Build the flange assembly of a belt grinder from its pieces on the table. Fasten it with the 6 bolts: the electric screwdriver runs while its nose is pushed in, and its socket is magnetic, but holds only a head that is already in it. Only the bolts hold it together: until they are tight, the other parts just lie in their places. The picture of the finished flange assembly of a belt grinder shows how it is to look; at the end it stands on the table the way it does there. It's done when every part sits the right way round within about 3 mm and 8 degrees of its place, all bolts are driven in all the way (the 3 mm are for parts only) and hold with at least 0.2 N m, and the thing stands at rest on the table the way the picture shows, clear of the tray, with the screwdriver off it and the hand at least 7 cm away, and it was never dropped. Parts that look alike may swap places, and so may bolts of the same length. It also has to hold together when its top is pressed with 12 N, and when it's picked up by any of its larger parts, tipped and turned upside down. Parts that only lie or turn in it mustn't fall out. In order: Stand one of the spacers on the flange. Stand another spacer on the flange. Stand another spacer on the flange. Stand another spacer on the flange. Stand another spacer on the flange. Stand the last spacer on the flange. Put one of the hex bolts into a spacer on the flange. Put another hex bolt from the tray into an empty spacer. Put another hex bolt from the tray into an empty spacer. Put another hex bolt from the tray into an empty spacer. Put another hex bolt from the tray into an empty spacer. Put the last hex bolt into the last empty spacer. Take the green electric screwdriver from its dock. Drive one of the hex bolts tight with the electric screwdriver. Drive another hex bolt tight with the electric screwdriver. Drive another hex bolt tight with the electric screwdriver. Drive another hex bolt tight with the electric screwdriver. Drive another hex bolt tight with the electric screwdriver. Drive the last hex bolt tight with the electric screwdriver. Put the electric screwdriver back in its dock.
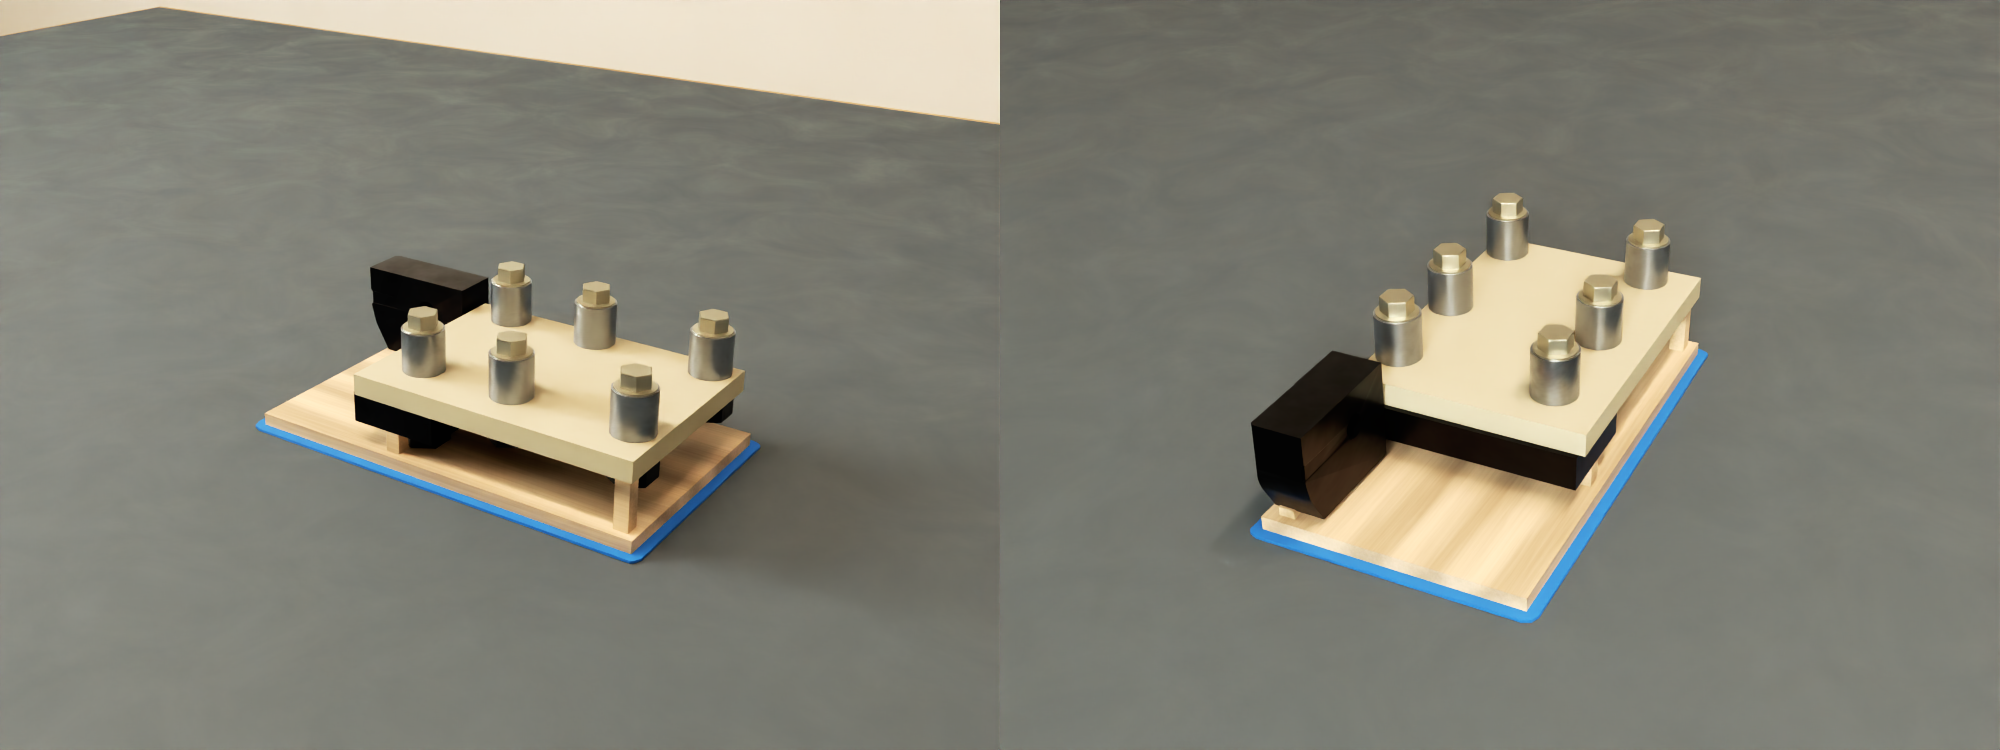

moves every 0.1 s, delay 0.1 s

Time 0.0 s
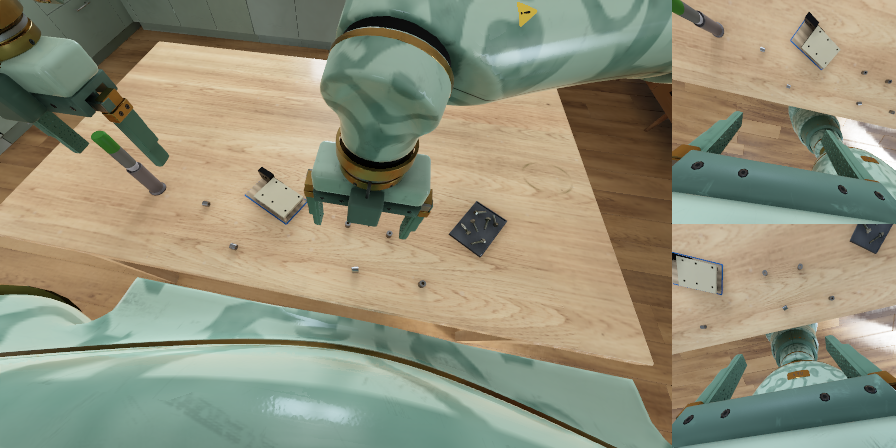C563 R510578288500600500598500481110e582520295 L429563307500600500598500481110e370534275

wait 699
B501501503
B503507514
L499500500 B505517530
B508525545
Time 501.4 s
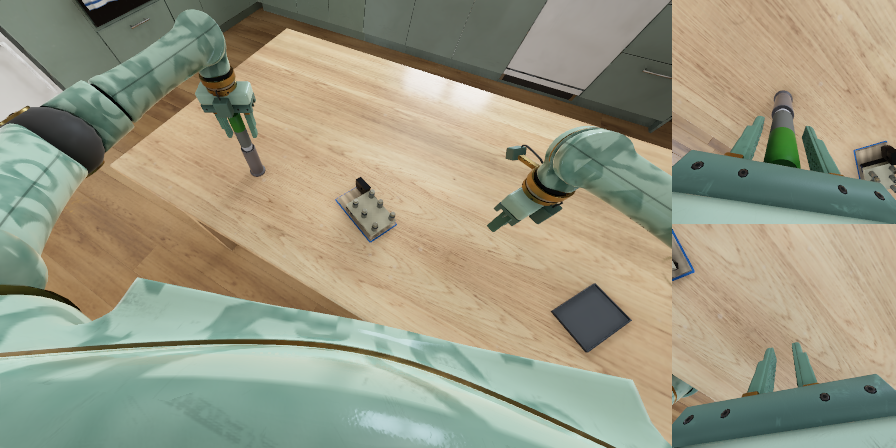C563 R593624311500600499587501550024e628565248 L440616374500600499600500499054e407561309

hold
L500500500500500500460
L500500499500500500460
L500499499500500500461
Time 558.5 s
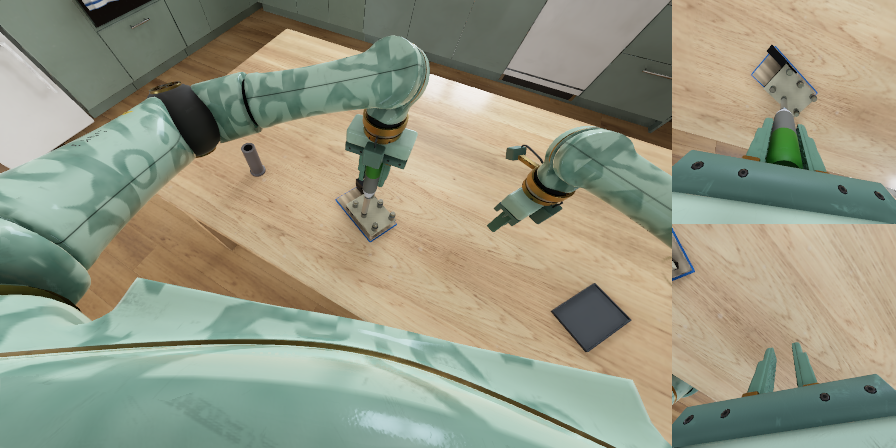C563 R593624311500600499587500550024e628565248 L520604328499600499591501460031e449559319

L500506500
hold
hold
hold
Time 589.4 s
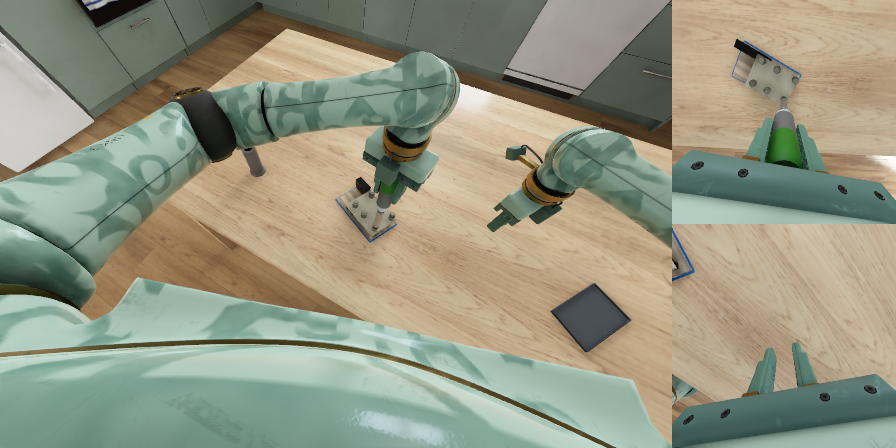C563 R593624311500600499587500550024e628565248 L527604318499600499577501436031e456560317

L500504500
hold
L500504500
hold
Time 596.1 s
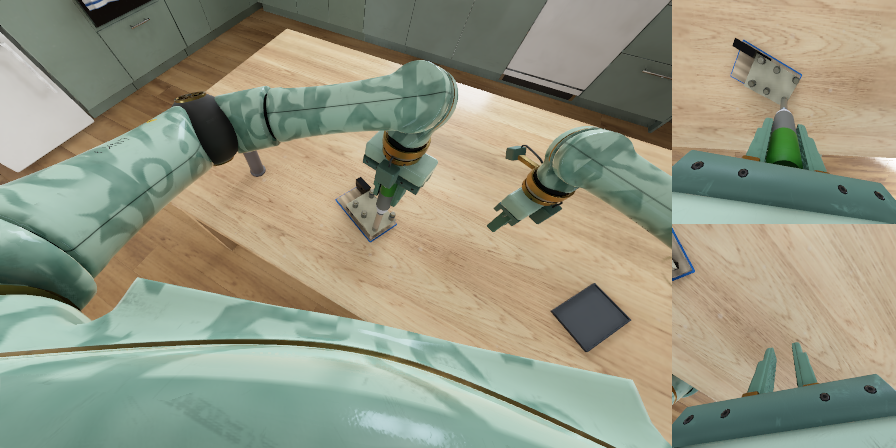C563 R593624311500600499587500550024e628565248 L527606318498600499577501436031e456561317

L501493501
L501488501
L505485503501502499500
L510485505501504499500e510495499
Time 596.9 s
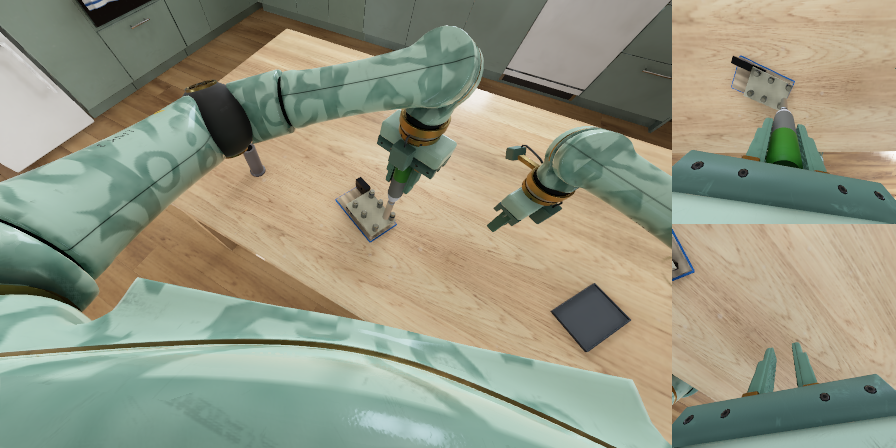C563 R593624311500600499587500550024e628565248 L534599323498600499570501429031e463557316

L510503506500506499500
L505502503500504499500
hold
hold
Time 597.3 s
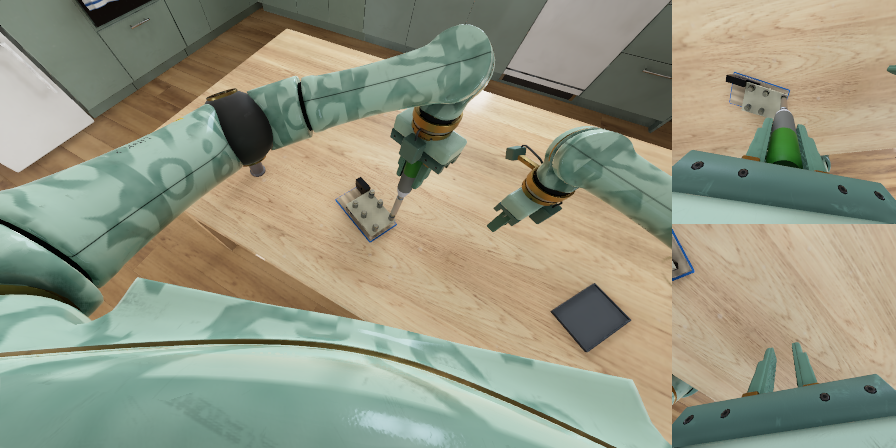C563 R593624311500600499587501550024e628565248 L539601326499600499563500422031e469558314

hold
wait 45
L499500499
L498501499
L499502500500501500500
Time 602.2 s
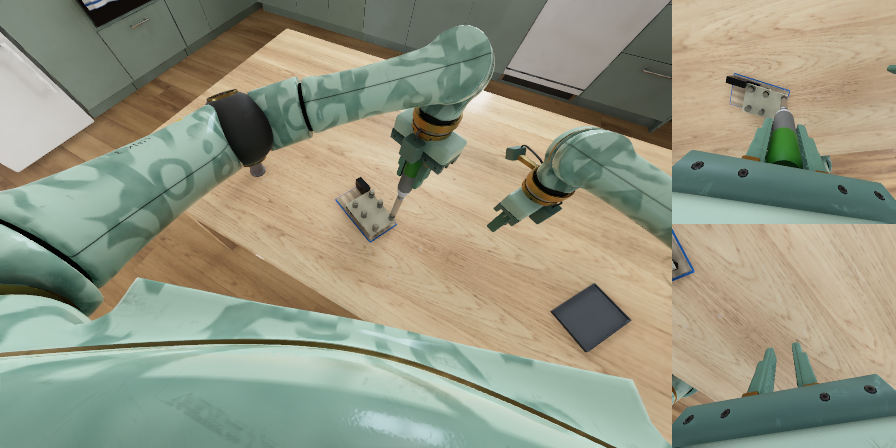C563 R593624311500600499587501550024e628565248 L538601326499600500562501422031e469558314

L500502500
L500501499
L499501499
L499502499
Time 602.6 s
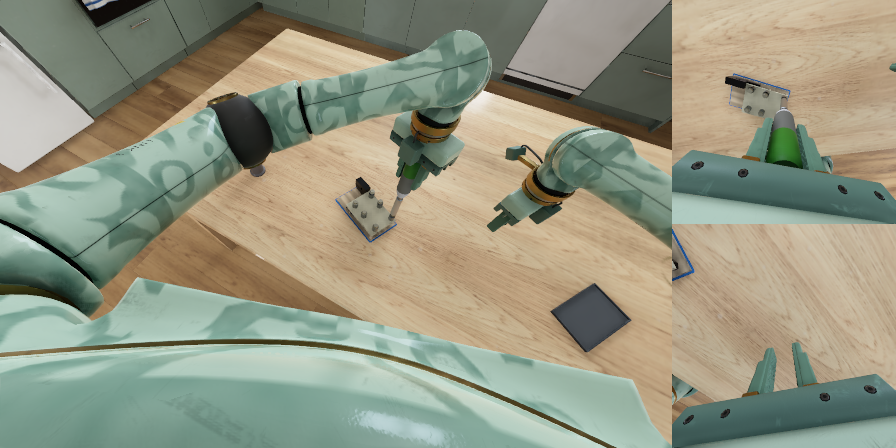C563 R593624311500600499587501550024e628565248 L538602326499600500562500421031e468559314

L500502499
L500503500
L500504500
L500504500
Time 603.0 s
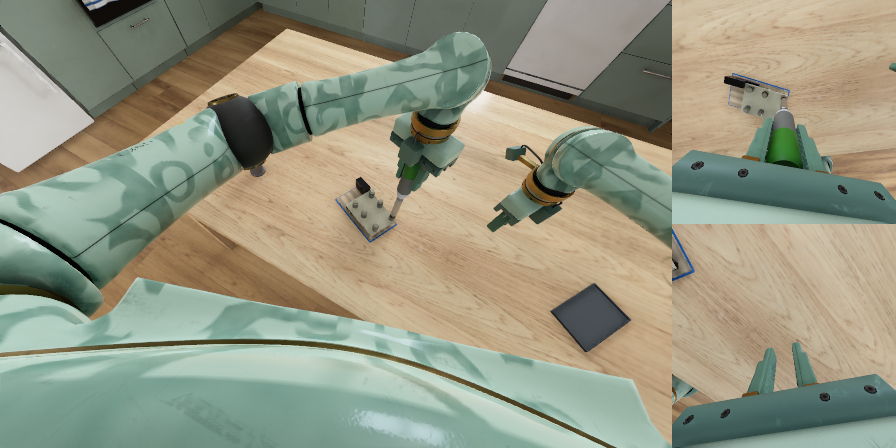C563 R593624311500600499587501550024e628565248 L538602326499600499562500421031e469559314

L499505500
hold
hold
hold
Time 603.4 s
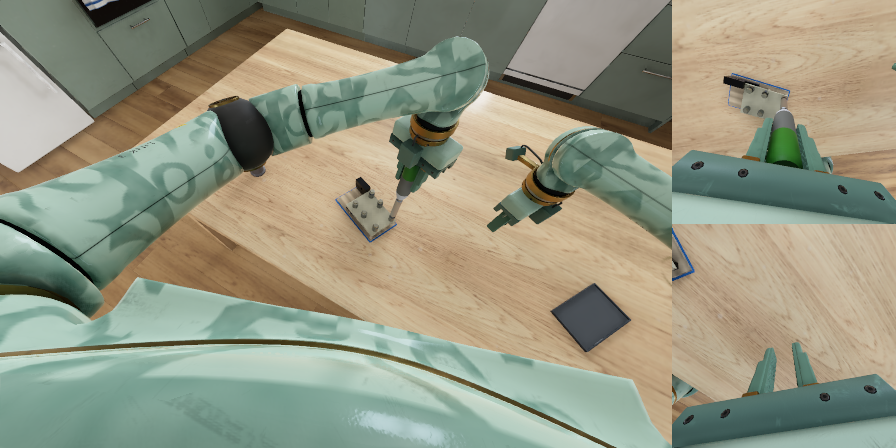C563 R593624311500600499587501550024e628565248 L538604326499600500562500421031e468560313

hold
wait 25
L500501500
L500499500
L499498501
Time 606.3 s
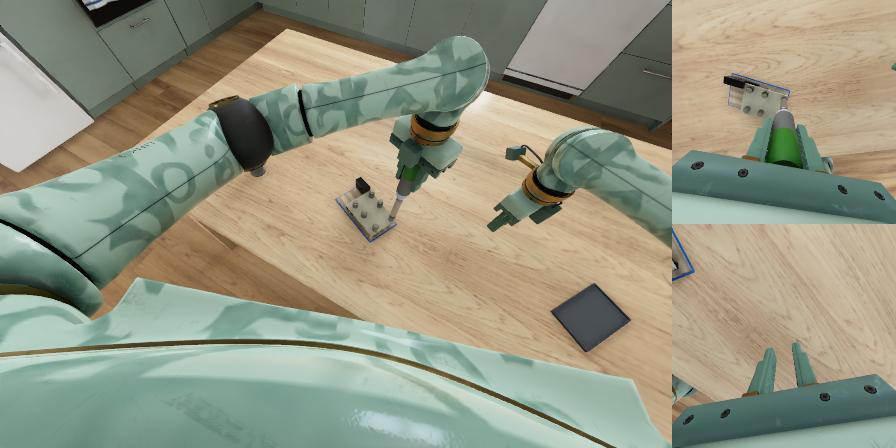C563 R593624311500600499587501550024e628565248 L538603326499600499562500421031e469560313

L499498501
hold
L500499499
L500500498
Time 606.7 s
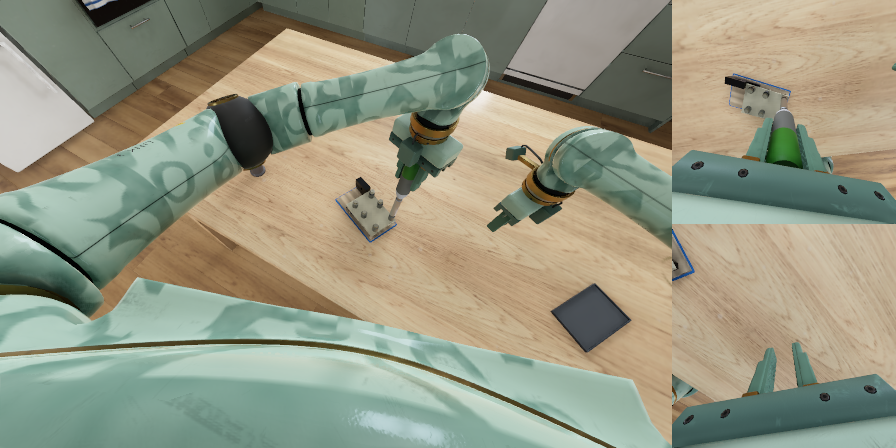C563 R593624311500600499587501550024e628565248 L538603326499600500562501421031e468560313

L500501498
L499501499
hold
hold
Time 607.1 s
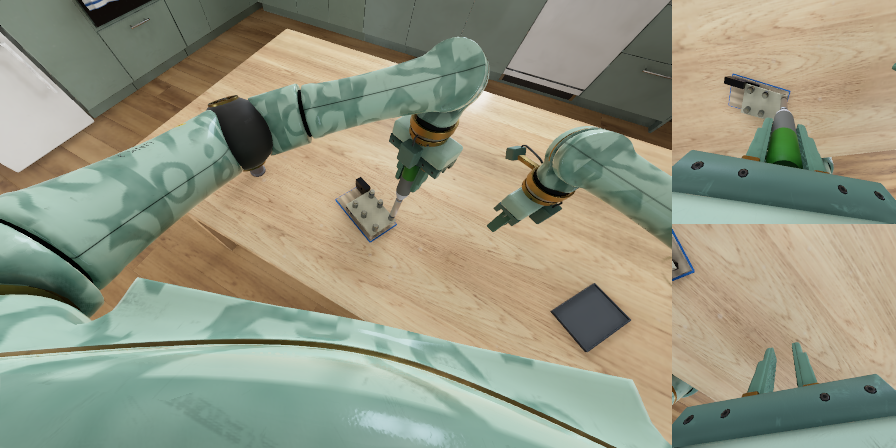C563 R593624311500600499587500550024e628565248 L538603326499600500562501421031e468560314

hold
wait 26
L500502499
L499503499
L499504499
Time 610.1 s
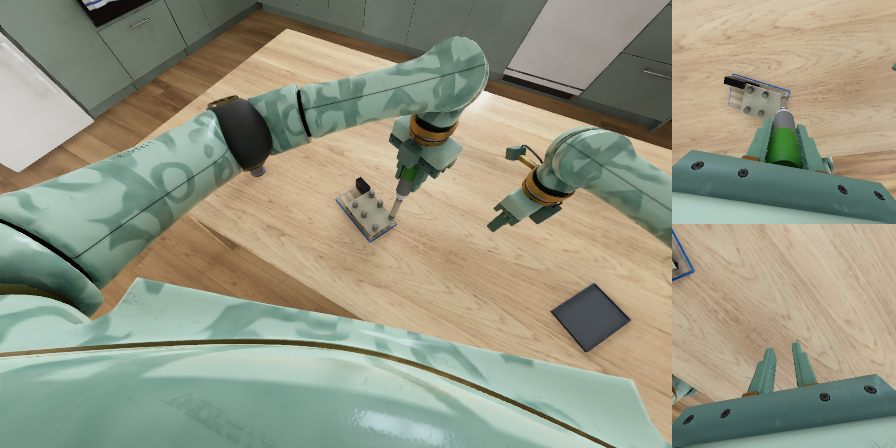C563 R593624311500600499587501550024e628565248 L538604326499600500562501421031e468560313

L499505500
L499505500
hold
L500504499500500501500
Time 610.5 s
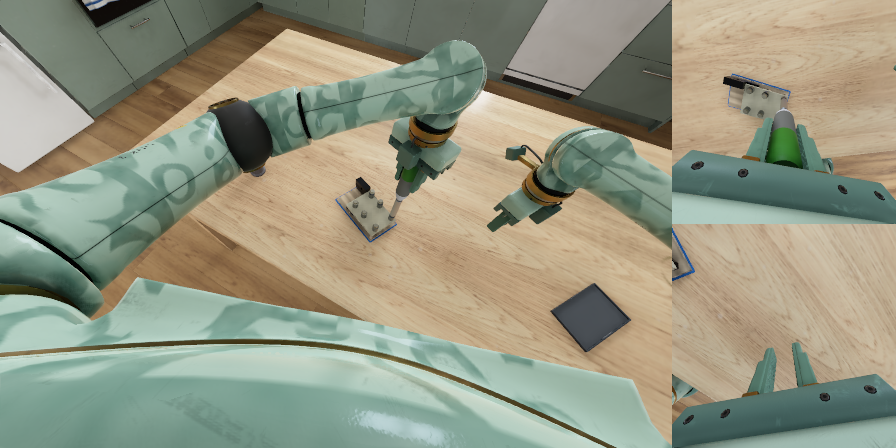C563 R593624311500600499587500550024e628565248 L538604326499600500562500421031e468561313

L500505499
L500505500
hold
L500505500
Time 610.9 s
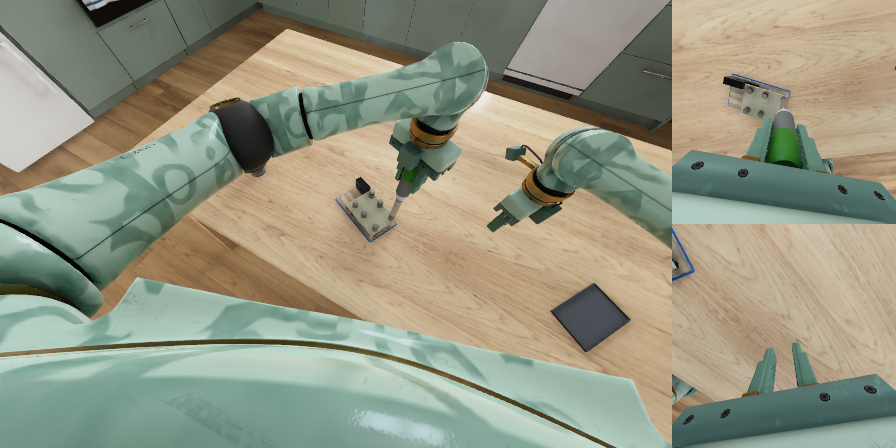C563 R593624311500600499587500550024e628565248 L539605326499600500562501421031e469561313

L500506500
hold
hold
L499506500
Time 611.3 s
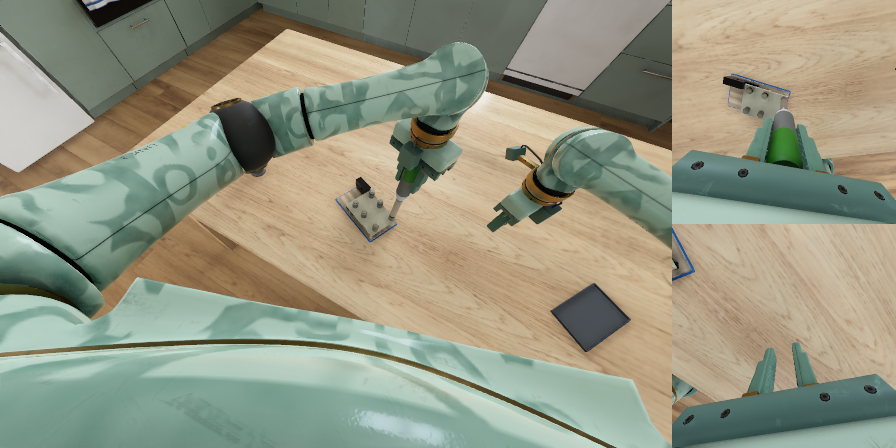C563 R593624311500600499587500550024e628565248 L539605326498600500562501421031e469561313

hold
hold
L499506501
hold
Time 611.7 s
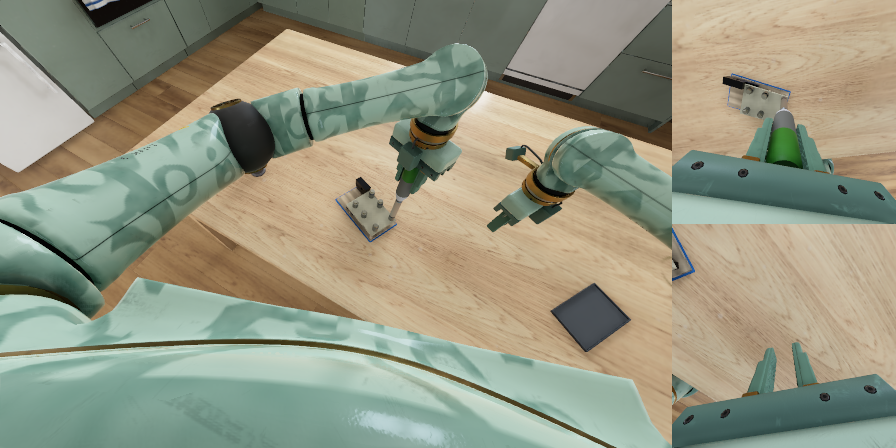C563 R593624311500600499587500550024e628565248 L539605326498600500562501421031e469561313

hold
L500506501
hold
L499506500
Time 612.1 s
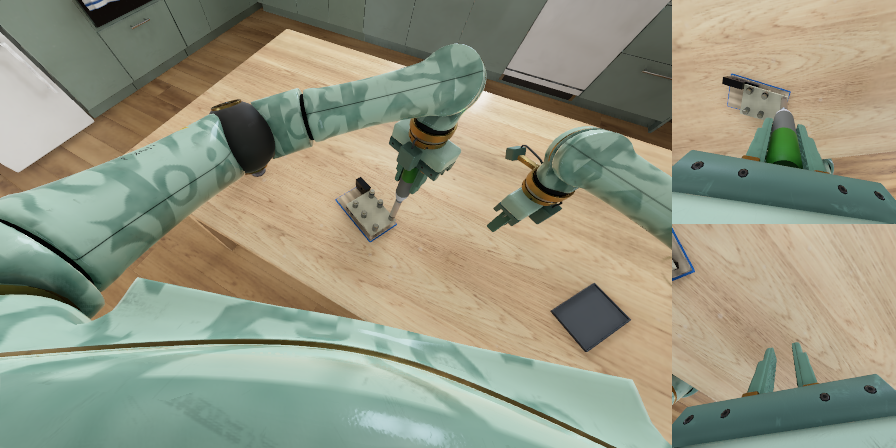C563 R593624311500600499587500550024e628565248 L539605326498600500562501421031e469561313

hold
hold
hold
hold
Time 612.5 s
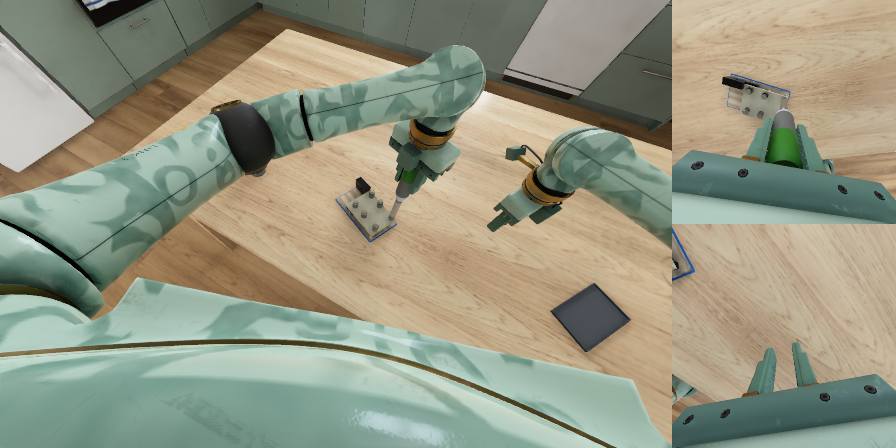C563 R593624311500600499587500550024e628565248 L539606326499600500562501421031e469561313

hold
hold
hold
hold
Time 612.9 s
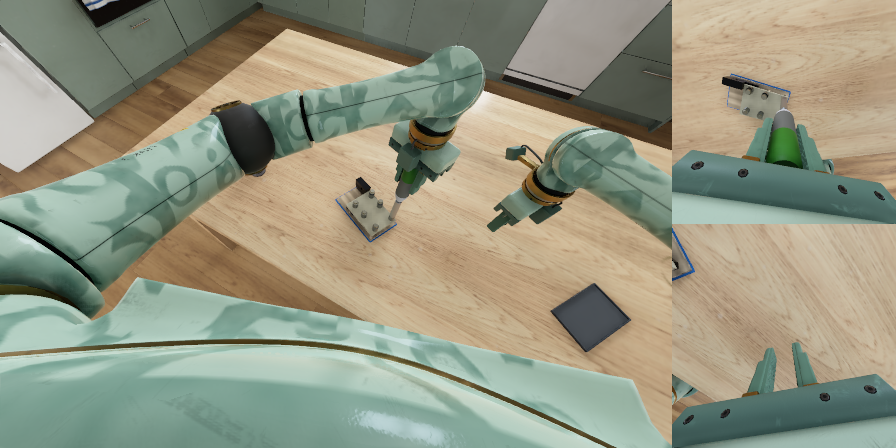C563 R593624311500600499587500550024e628565248 L538606326499600500562501422031e469561313

hold
hold
hold
hold
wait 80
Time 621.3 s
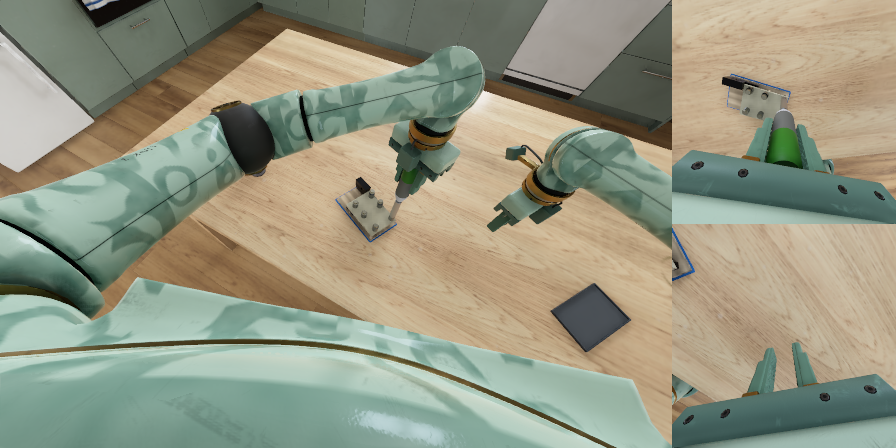C563 R593624311500600499587500550024e628565248 L539606326499600500562501421032e469561313

L500502500
L500498499
L499493500
L499489500
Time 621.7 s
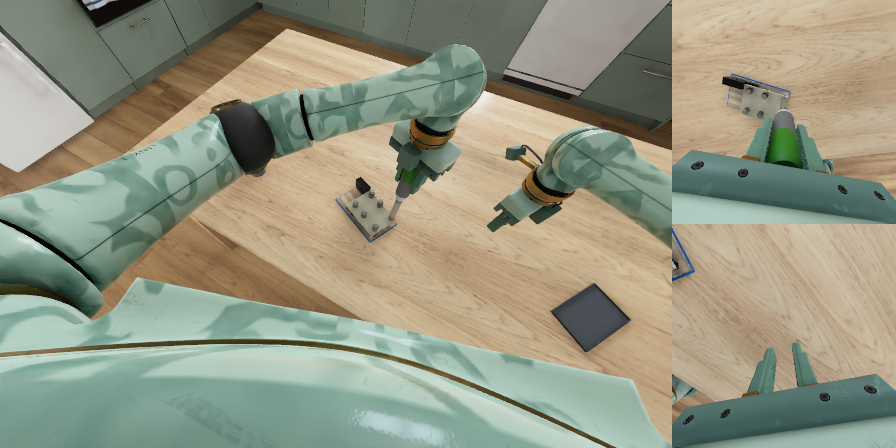C563 R593624311500600499587501550024e628565248 L539605326498600500562501421032e469561313

L496485504
L493486508500499500500
L491491513500498500500e494498503
L488496516500497500500
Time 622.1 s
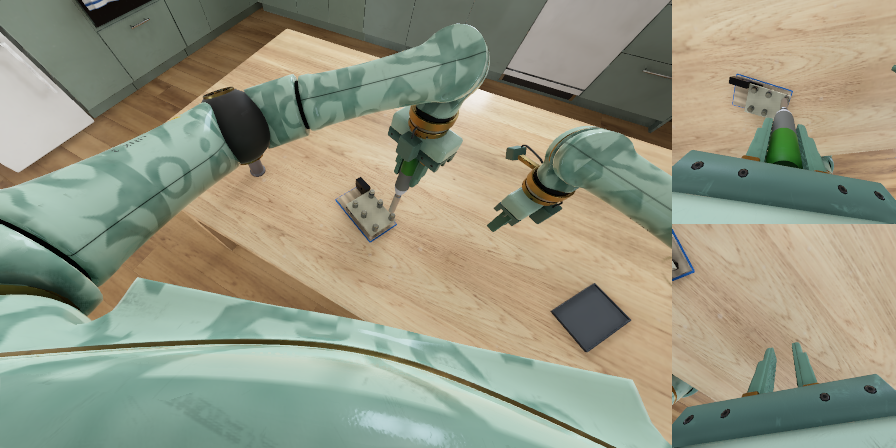C563 R593624311500600499587500550024e628565248 L537600328499600500562501422032e467557315

L488500515500497500500
L489501513500498500500
L493502508
L497502503501499500500
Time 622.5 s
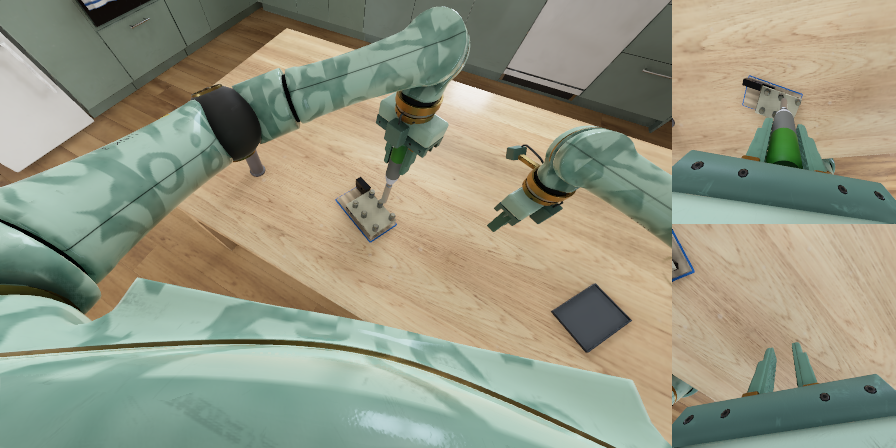C563 R593623311500600499587501550024e628564248 L532600335499600499565500424032e464558316

L499501501
hold
hold
hold
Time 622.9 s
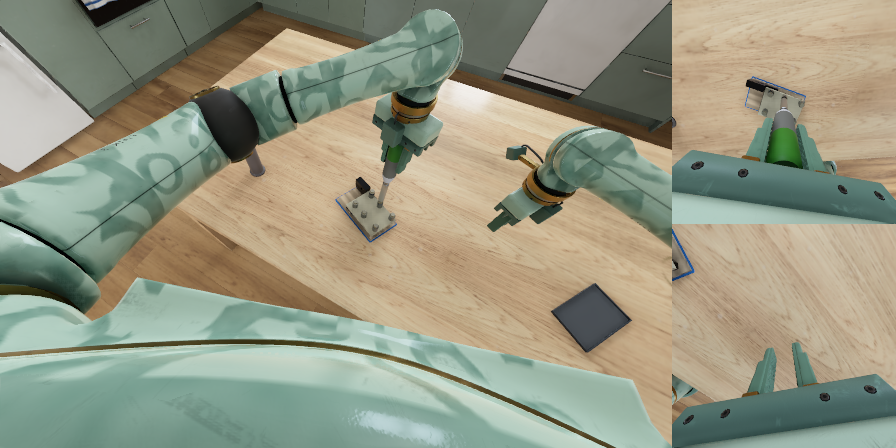C563 R593624311500600499587501550024e628564248 L531601336499600500566501425032e463558316

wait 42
L500499499
L500500499
L499501499
L499501498500499500500
L500501499
L501501500
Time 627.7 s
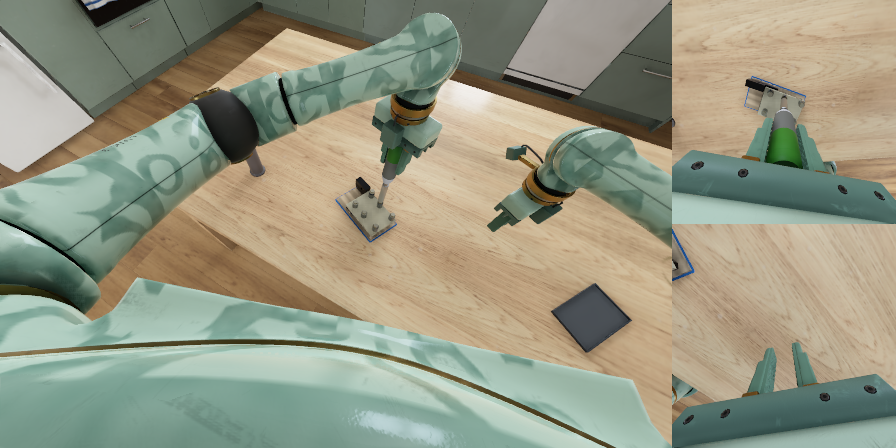C563 R593624311500600499587501550024e628565248 L531602335499600500566501425032e463559315

hold
L500500499
L500501500
L500501500
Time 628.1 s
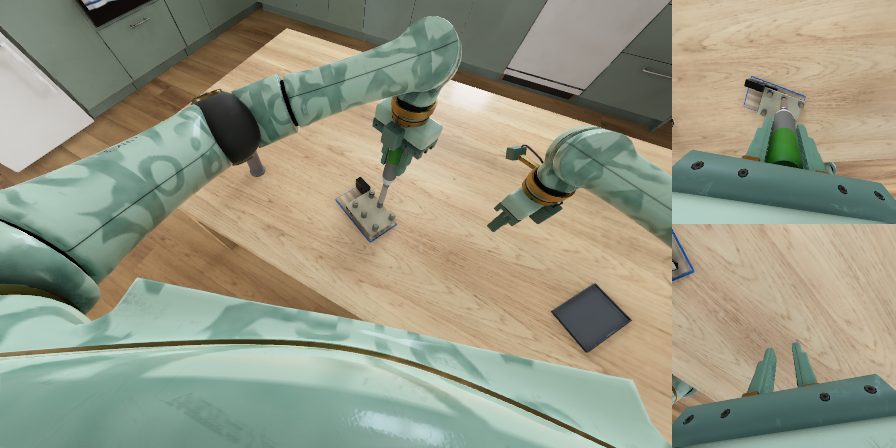C563 R593624311500600499587501550024e628565248 L531602335498600500566501425032e463559315

L500501500
L500502500
L500503500
hold
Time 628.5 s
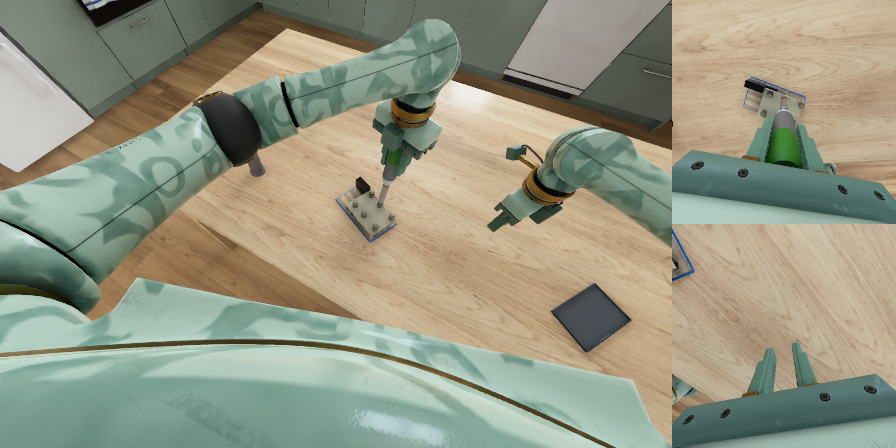C563 R593624311500600499587501550024e628565248 L532603336499600500566501425032e464560315

hold
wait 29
L500503499
L500505500
L500506500
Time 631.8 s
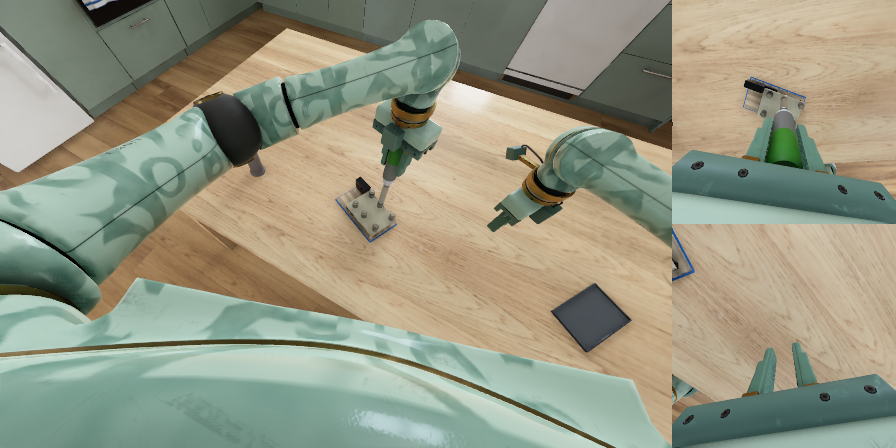C563 R593624311500600499587501550024e628565248 L532603336499600500566501425032e464560315

L499505500
hold
L499504500
L499505500
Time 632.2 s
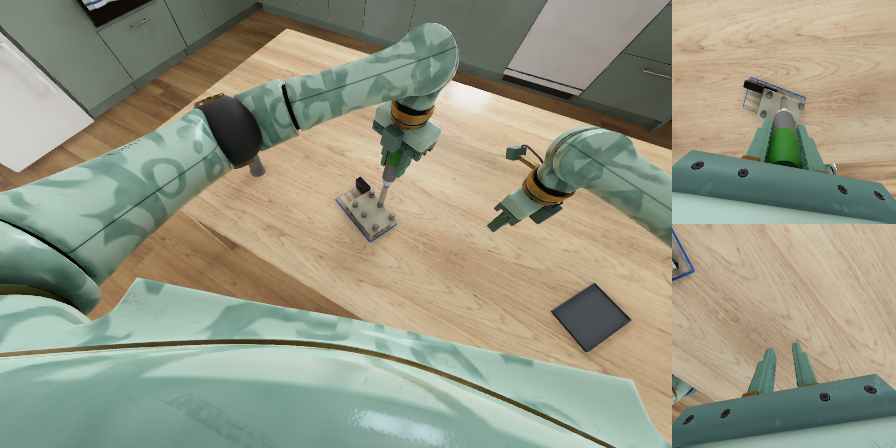C563 R593624311500600499587500550024e628565248 L532604336499600500566501425032e464560315

hold
hold
L499505500
hold
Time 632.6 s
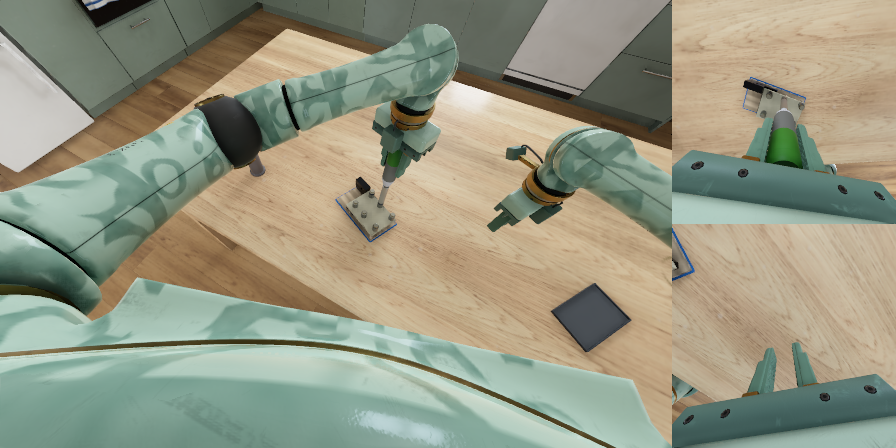C563 R593624311500600499587500550024e628565248 L532604336499600500566501425032e464561315

hold
L500505500
hold
L499505500
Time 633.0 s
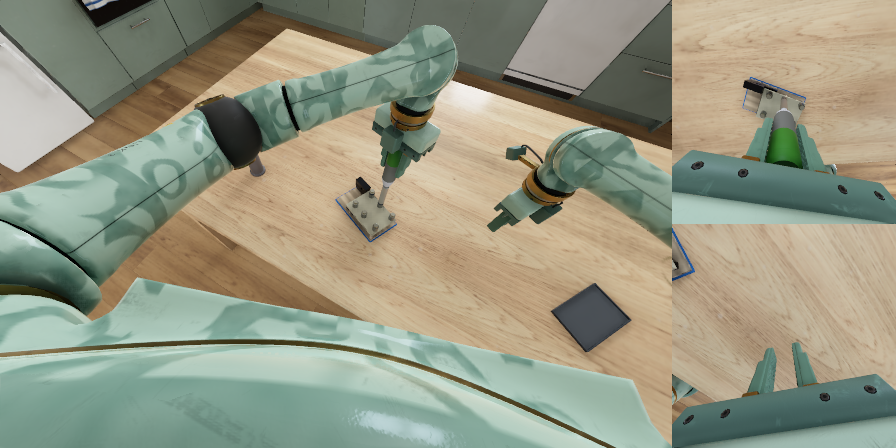C563 R593624311500600499587500550024e628565248 L532605336499600500567501425032e464561315

L499505500
hold
L500505500
L500505500
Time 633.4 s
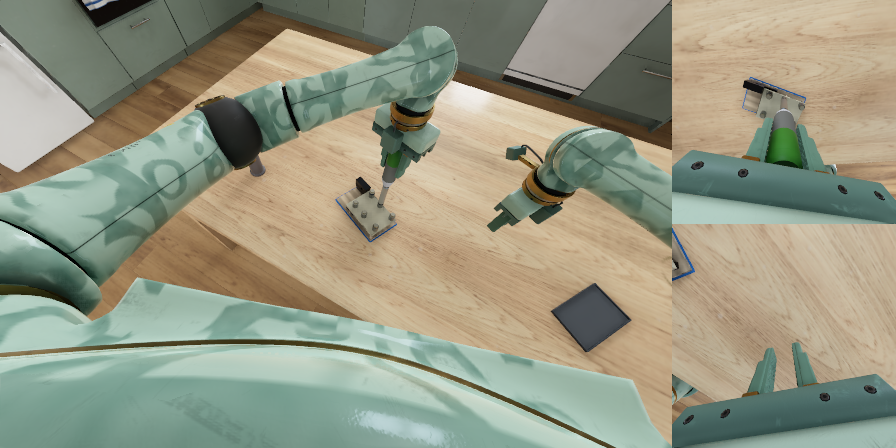C563 R593624311500600499587500550024e628565248 L532605336499600500567501425032e464561315

L499506500
L499506500
hold
L500506500
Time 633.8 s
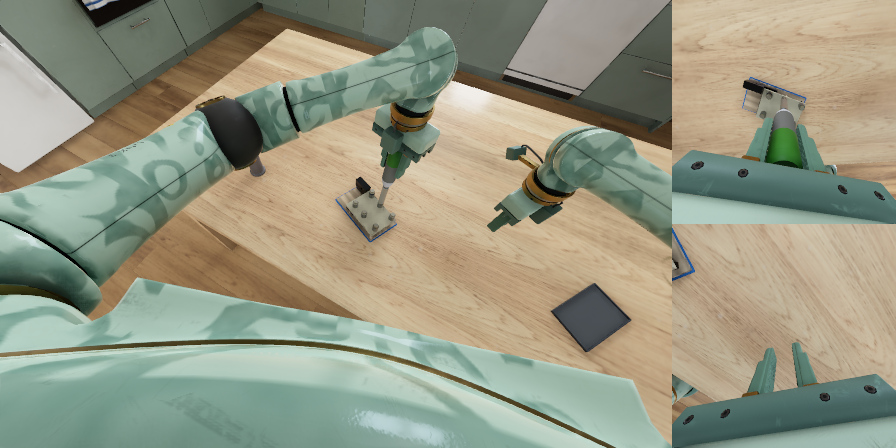C563 R593624311500600499587500550024e628565248 L532605336499600500567501425032e464561315

hold
hold
hold
hold
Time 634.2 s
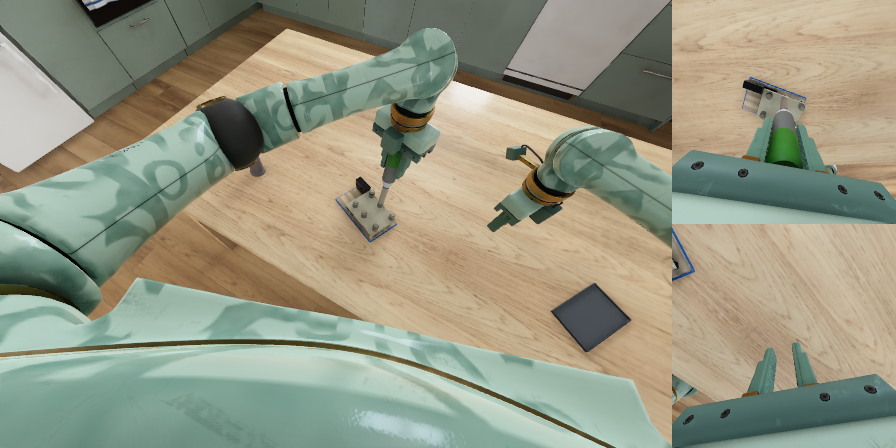C563 R593624311500600499587500550024e628565248 L532606336498600500567501425032e464561315

L500505499
hold
hold
hold
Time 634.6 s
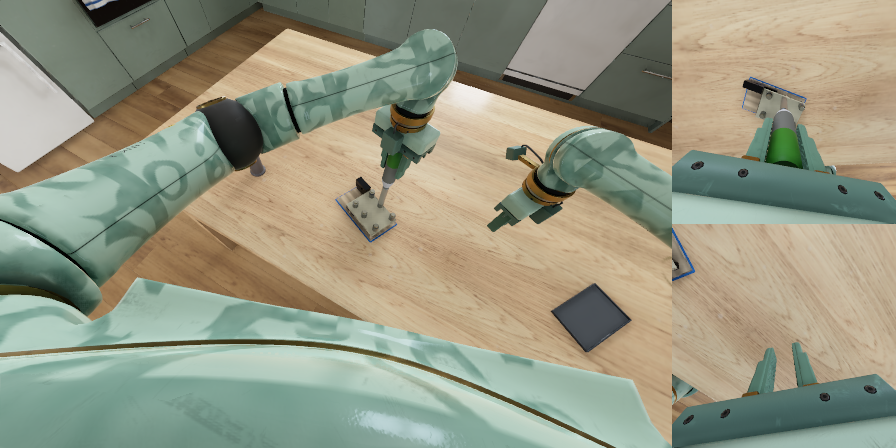C563 R593623311500600499587500550024e628565248 L532606336498600500567501426032e464561315

hold
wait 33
L500504500
L500501500
L499497500
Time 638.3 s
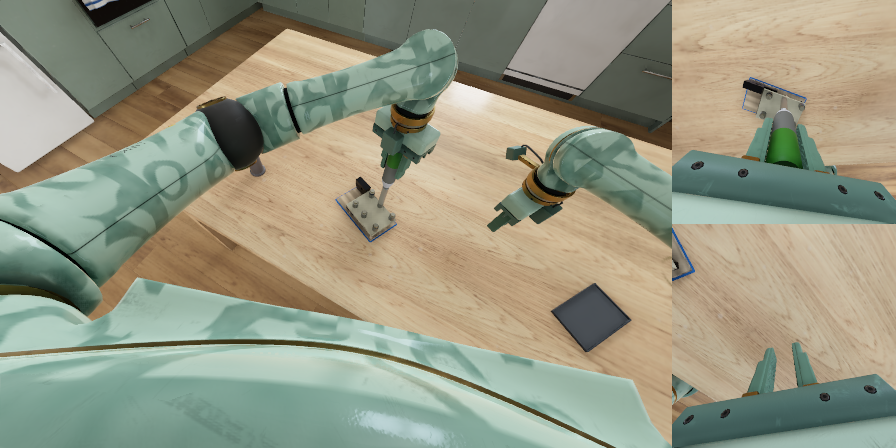C563 R593624311500600499587500550024e628565248 L532606336498600500566501425032e464561315

L499492500
L499488501500499500500
L497484504500495500500
L494487507500491500500
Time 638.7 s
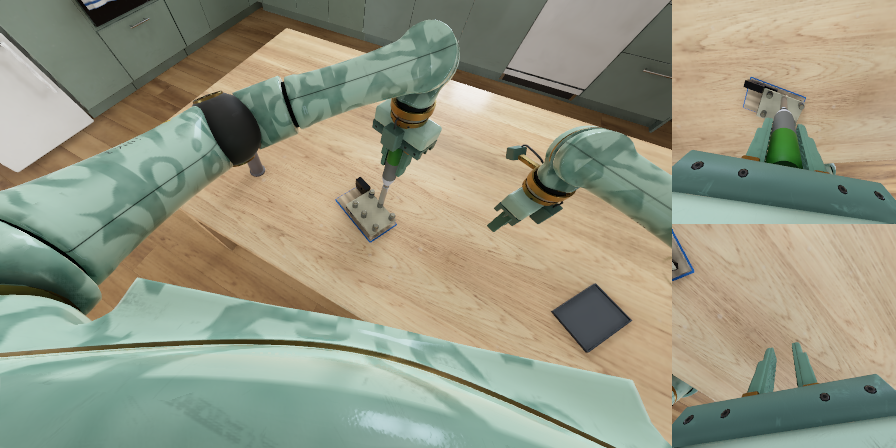C563 R593623311500600499587501550024e628564248 L532603336498600500567501426032e464559315

L491493511500487500500
L489498513500484500500
L490501512500484500500
L492503510500486500500
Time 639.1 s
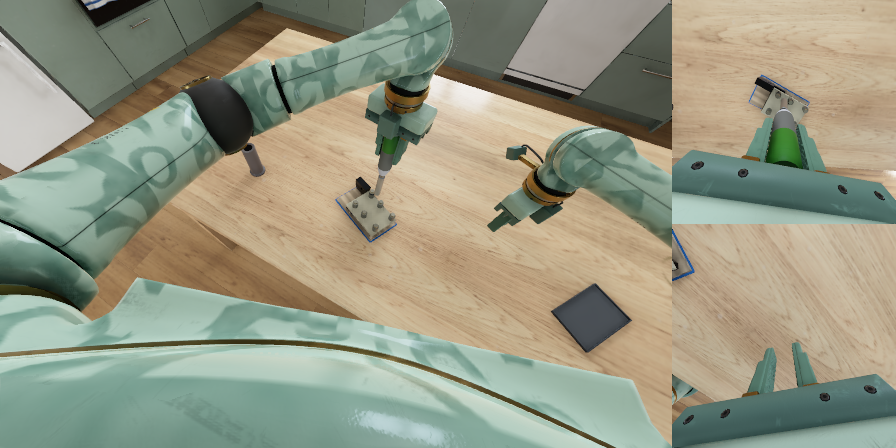C563 R593624311500600499587501550024e628564248 L528600341499600499580501440032e461556317

L496502506500490500500
L499501502500495500500e501504498
L500500500501498500500
hold
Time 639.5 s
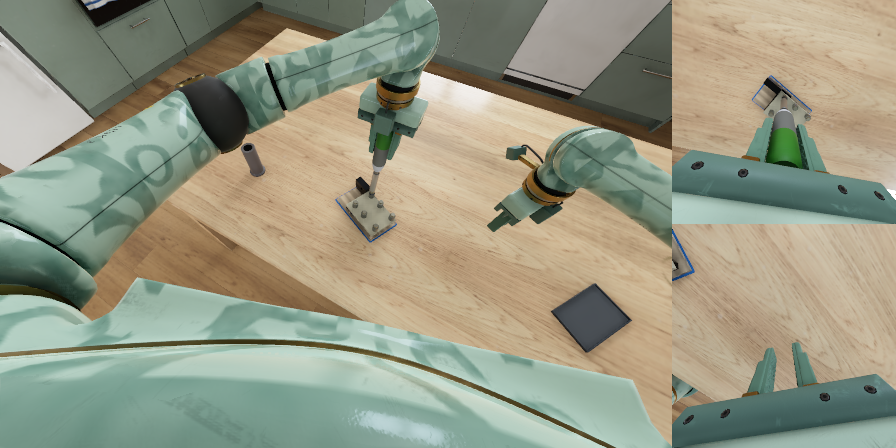C563 R593624311500600499587501550024e628565248 L526601344499600499588501453032e460556317

L500499499500500500500
hold
hold
hold
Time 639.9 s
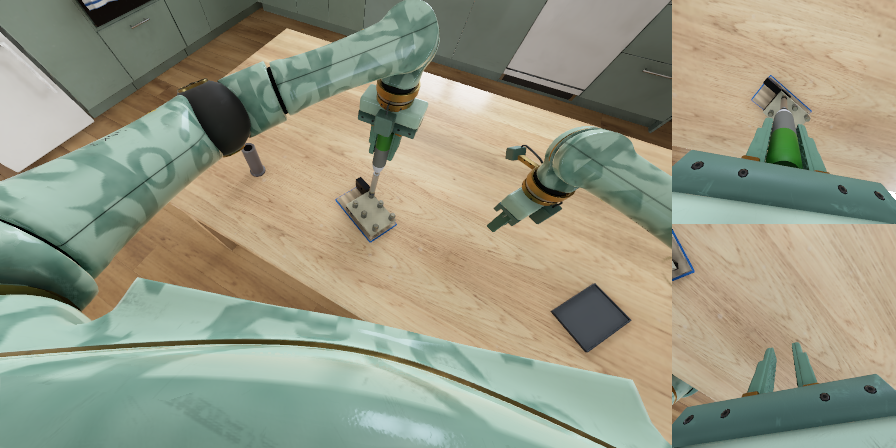C563 R593624311500600499587501550024e628565248 L526601344499600499588501453032e460557317

hold
hold
hold
hold
hold
hold
L499499500
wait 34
L500499499500499500500
L500500499500498500500
hold
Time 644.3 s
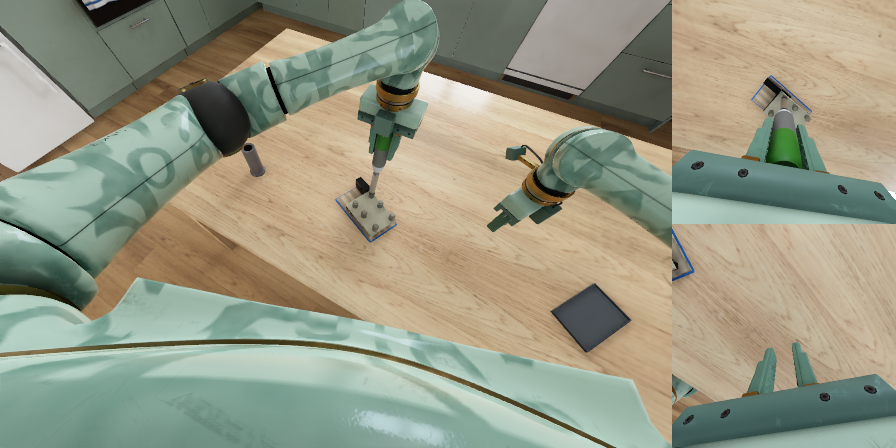C563 R593624311500600499587501550024e628565248 L526602344499600499589501454032e460557317

L500500499500499500500
L501501499
L500501499
L500500500
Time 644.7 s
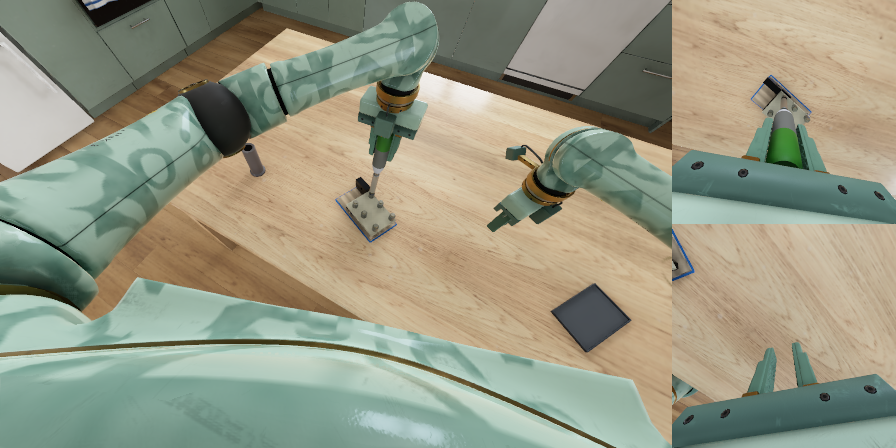C563 R593624311500600499587501550024e628565248 L526602344499600499590501455032e461557317

L499500500
L499501499
L500502499
hold
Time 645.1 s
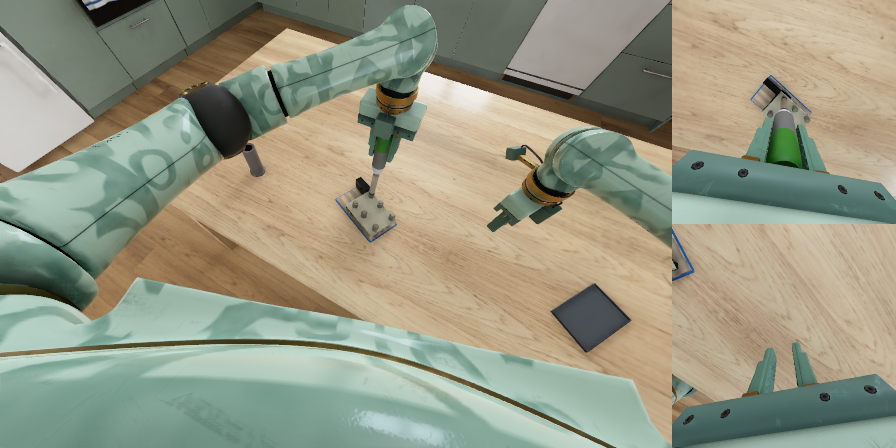C563 R593624311500600499587501550024e628565248 L526603344499600499590501455032e460558317

L500502499
hold
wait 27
L500502500
L500504500
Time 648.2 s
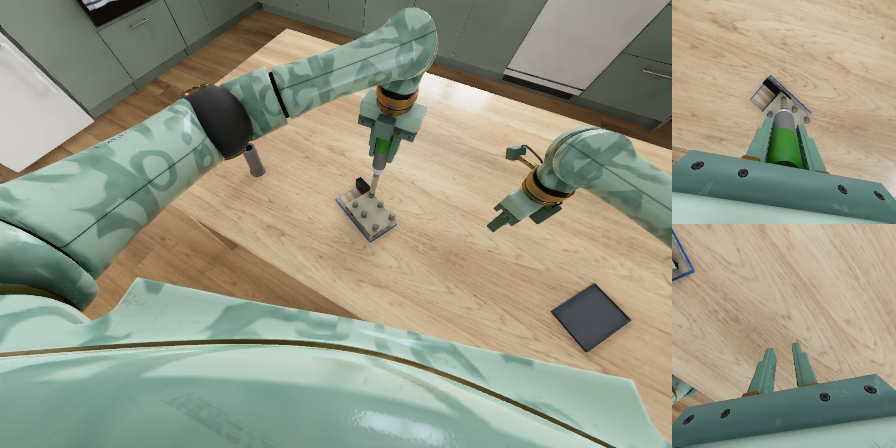C563 R593624311500600499587501550024e628565248 L526604344499600500589501455032e461558317

L499504500
L499505499
hold
L499504500
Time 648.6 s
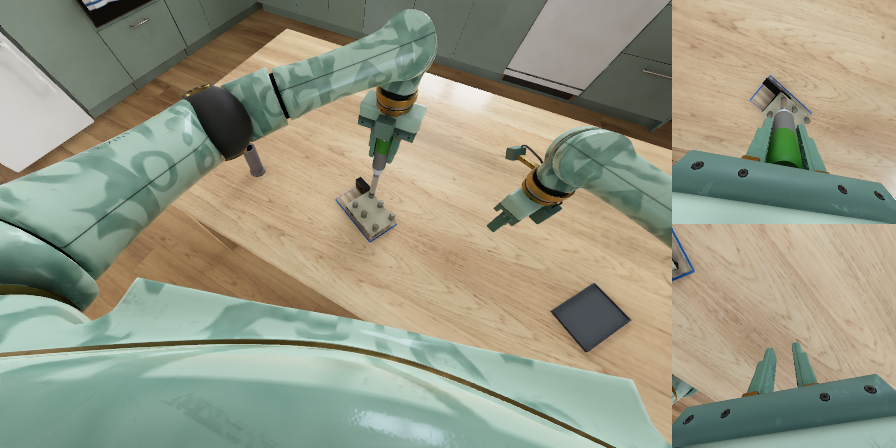C563 R593624311500600499587500550024e628565248 L526604344499600499589501455032e461558317

L499504500
hold
L499504500
L499504500
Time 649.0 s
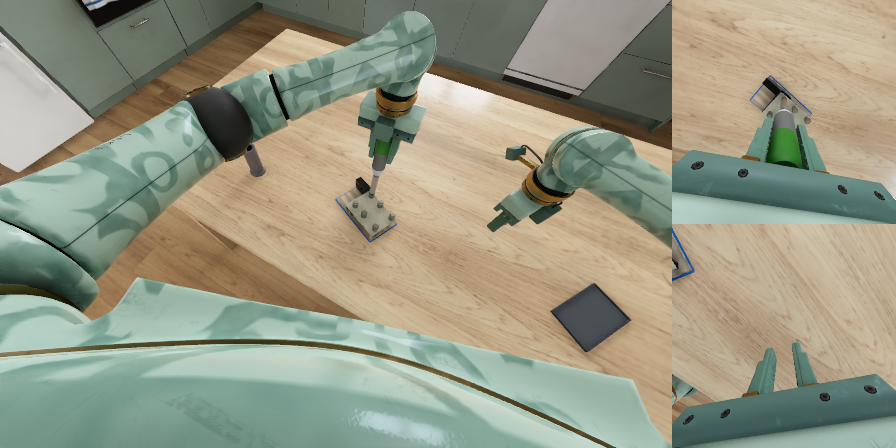C563 R593624311500600499587501550024e628565248 L526605344499600499589501455032e461559317

hold
L499504500
L499505500
hold
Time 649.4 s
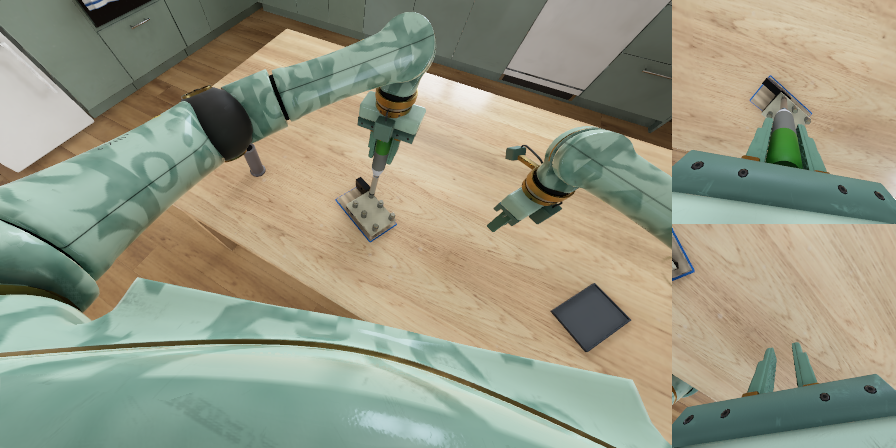C563 R593624311500600499587501550024e628565248 L526605344499600499589501455032e461559317

L499505500
hold
L500505500
hold
